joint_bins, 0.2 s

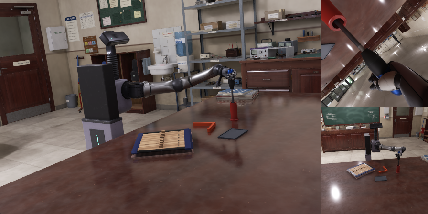R joints 84 25 -112 62 42 -50 -28, 224 -717 252, -96 -25 -10, 25 -97 -2, 0, tips 12 50 97, 17 40 99, 4 30 99, -9 38 95. Torso joints 601. Base. Camera -1496 -1586 526, 77 61 -20, 60 -79 -11

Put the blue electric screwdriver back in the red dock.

118 125 136 133 129 131 135 0 128 128 128 128 128 128 128 128 128 128 128 128 128 128 128 128
